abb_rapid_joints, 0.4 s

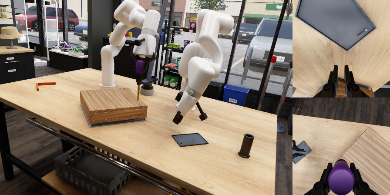R joints 105 29 -58 88 7 57 -136, 431 190 305, 43 8 -90, 14 -99 -1, 36. L joints -89 10 67 136 11 50 -121, 439 427 97, -3 -34 -94, 100 -2 -3, 13. Camera 1324 738 522, -82 -46 -34, -51 85 9
T_ROB_R: MoveAbsJ [105.1,29.3,-57.9,87.5,7.5,56.8,-136.0], vmax, fine, tool0;
T_ROB_R: g_MoveTo 35.9;
T_ROB_L: MoveAbsJ [-88.8,10.2,66.5,135.9,10.9,50.0,-120.6], vmax, fine, tool0;
T_ROB_L: g_MoveTo 13.0;

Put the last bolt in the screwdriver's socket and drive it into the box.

T_ROB_R: MoveAbsJ [105.1,29.3,-58.0,87.4,7.4,56.9,-136.0], vmax, fine, tool0;
T_ROB_R: g_MoveTo 0.9;
T_ROB_L: MoveAbsJ [-82.1,16.4,62.7,132.0,-8.4,46.8,-131.9], vmax, fine, tool0;
T_ROB_L: g_MoveTo 8.8;
